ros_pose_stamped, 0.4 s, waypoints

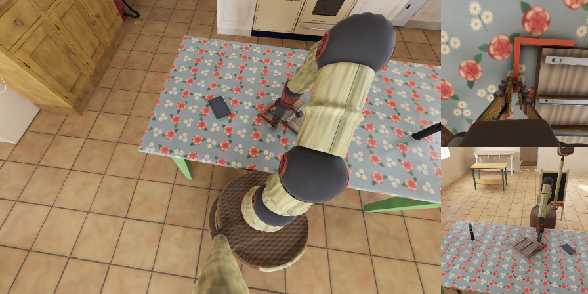R 421 -284 800, 1 -1 -100, 48 -88 1, 12. Base. Camera 32 169 1623, 38 -13 -91, -31 -95 0
pose: {position: {x: 0.4214, y: -0.2844, z: 0.7997}, orientation: {x: 0.969, y: 0.246, z: 0.002, w: 0.004}}
gripper: {position: 0.0120}
base: {forward: 0.0000, left: 0.0000, turn_left: 0.000}

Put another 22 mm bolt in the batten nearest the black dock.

pose: {position: {x: 0.4217, y: -0.2833, z: 0.8064}, orientation: {x: 0.970, y: 0.242, z: -0.031, w: 0.013}}
base: {forward: 0.0001, left: 0.0001, turn_left: 0.000}
